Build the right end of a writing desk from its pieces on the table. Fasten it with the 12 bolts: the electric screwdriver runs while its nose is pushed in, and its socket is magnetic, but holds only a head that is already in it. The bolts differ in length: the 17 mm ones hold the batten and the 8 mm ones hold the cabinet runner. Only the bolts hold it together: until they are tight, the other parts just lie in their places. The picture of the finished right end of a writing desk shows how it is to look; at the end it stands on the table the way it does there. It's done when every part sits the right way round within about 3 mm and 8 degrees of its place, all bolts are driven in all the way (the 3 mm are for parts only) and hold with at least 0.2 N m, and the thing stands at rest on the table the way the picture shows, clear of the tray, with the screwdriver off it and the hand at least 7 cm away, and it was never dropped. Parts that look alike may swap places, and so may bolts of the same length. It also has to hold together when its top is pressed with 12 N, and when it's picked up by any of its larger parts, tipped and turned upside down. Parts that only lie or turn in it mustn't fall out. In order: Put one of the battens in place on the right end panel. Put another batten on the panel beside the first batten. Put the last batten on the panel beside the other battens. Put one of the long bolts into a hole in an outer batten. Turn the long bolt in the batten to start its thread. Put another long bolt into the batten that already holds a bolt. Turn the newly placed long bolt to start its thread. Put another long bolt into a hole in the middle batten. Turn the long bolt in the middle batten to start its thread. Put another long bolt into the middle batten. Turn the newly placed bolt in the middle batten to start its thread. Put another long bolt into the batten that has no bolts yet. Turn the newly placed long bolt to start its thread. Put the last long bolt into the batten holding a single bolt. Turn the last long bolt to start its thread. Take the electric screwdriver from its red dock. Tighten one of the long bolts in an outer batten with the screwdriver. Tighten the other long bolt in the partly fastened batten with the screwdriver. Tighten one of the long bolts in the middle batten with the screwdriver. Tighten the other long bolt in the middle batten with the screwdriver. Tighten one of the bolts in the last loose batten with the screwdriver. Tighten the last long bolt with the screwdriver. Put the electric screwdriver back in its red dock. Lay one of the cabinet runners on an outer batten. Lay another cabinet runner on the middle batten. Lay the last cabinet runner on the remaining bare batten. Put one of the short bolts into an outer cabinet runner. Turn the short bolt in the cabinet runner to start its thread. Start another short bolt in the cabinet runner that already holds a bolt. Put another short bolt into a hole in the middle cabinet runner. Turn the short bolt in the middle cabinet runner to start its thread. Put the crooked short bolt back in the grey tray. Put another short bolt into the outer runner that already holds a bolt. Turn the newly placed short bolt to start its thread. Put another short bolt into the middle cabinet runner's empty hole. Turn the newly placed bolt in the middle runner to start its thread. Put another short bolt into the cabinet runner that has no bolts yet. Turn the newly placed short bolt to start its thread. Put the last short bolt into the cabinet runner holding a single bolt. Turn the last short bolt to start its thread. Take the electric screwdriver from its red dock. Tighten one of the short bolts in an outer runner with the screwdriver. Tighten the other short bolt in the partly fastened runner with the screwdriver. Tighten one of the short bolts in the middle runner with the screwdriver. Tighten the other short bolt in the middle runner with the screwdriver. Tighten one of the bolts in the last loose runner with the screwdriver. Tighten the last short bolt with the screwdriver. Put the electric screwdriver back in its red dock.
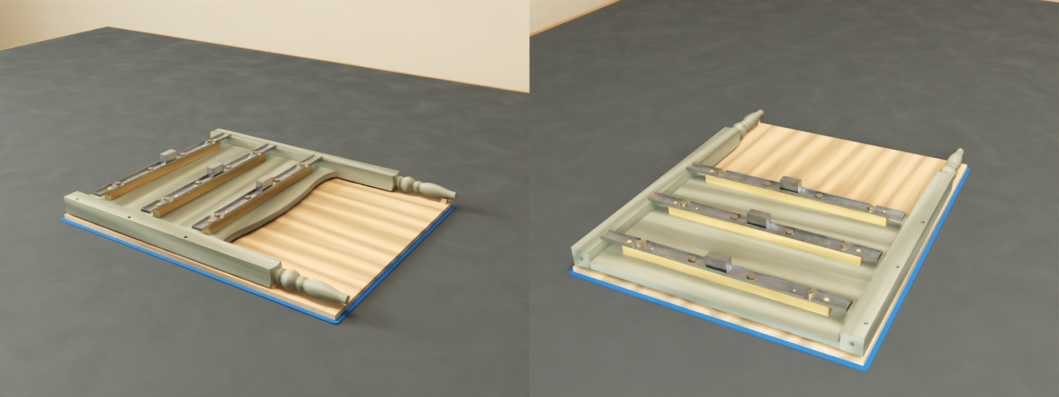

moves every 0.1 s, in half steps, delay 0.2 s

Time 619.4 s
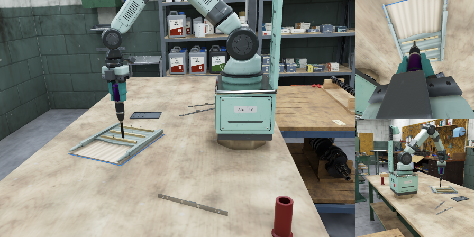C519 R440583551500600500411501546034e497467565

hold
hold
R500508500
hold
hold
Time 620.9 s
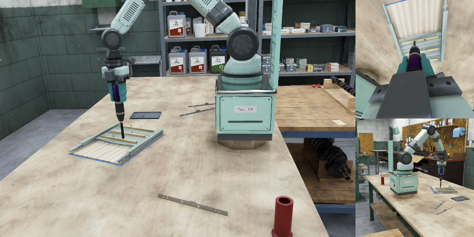C519 R440583551501600500411501546034e497468565

hold
R501508502
hold
hold
R500508500
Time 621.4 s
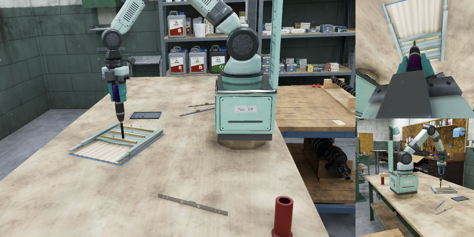C519 R440583551501600499411501546034e497468565

hold
R500510500
hold
hold
R500508500
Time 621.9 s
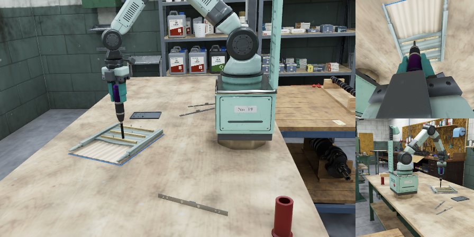C519 R440583551501600500411501546034e497468565

hold
hold
R501508502
hold
R500510500
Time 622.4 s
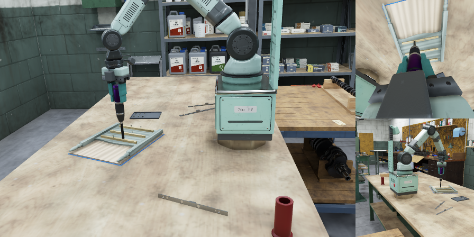C519 R440584551501600500411501546034e497468565

hold
R500508500
hold
hold
hold
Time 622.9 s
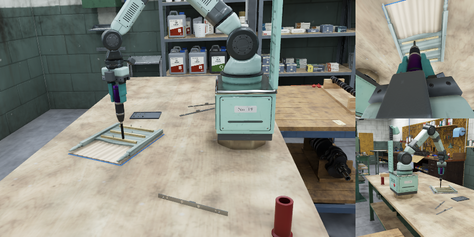C519 R440584551501600500411501546034e496468565

R500510500
hold
R501508502
hold
hold
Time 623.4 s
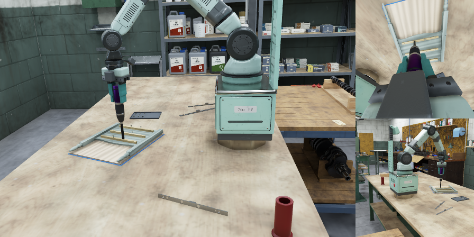C519 R440584551501600500411501546034e496468565

R500508500
hold
R500510500
hold
hold
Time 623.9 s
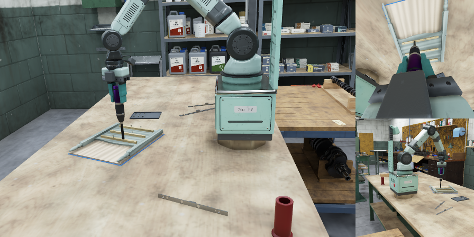C519 R440584551501600500411501545034e496468565

R500508500
hold
hold
hold
hold
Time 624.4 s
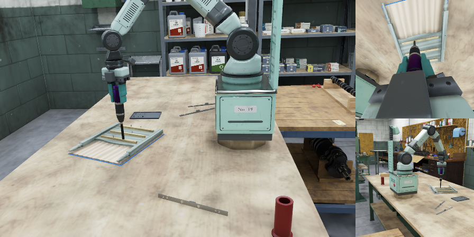C519 R440584551501600500411501546034e496468565

hold
hold
hold
hold
hold
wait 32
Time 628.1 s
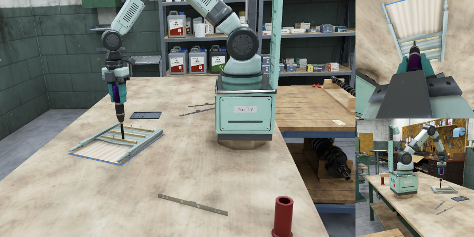C519 R440584551501600500411501546034e496468565

hold
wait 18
R501500502
R499488503
R494472505
R486458507
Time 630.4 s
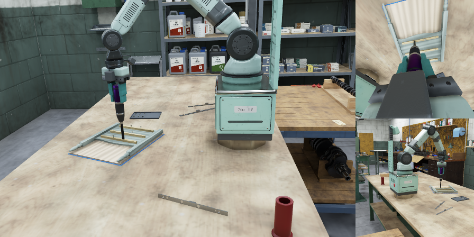C519 R440583551501600499411501546034e497468566

R473462513
R462482518
R461496521
R469502518
R477504513
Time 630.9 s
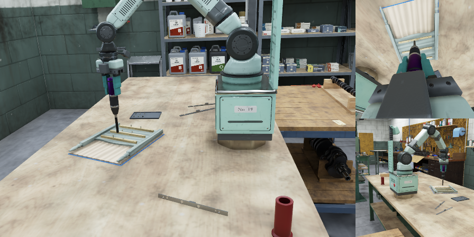C519 R433577555500600500411500546034e496468567

R485506510
R492508506
R495508503
R498504501
R500502500
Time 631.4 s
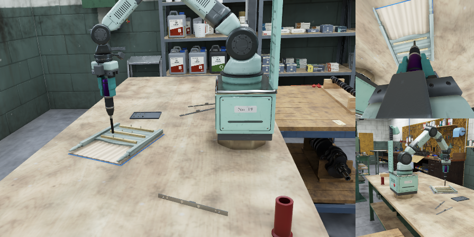C519 R429579557500600500411500546034e493472568

R500502500
hold
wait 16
R499498498
hold
R501500497
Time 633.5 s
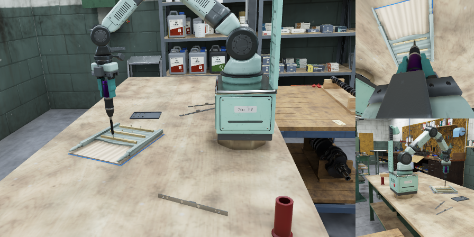C519 R429580557500600500411500546034e493472568

R502502499
R500504500
R500502500
R500502500
R500502500
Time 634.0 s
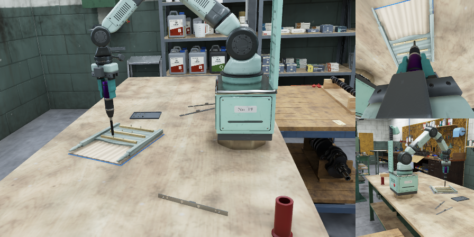C519 R429581556500600500411500546034e493472568

R500502500
R500498500
hold
hold
hold
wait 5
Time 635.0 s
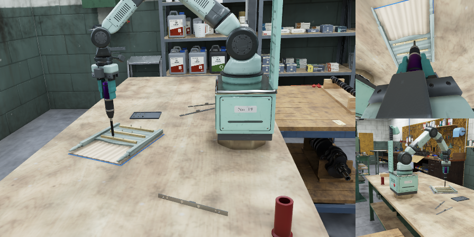C519 R429581557500600500411500546034e492473568

R500502500
R500508500
R500512500
R500510500
hold
R500508500
hold
